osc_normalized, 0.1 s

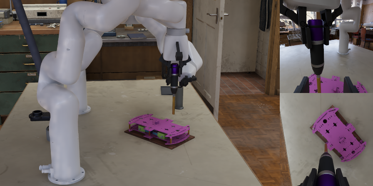R 485 12 277, -1 2 -100, -100 1 1, 31. L 505 92 206, -49 -86 -11, -87 50 0, 56. Camera 208 -1636 709, 8 95 -30, 100 -8 0

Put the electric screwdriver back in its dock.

[-0.022, 0.024, -0.007, -0.003, 0.001, -0.027, 0.57, -0.017, -0.019, 0.005, -0.012, 0.007, 0.011, -0.26]
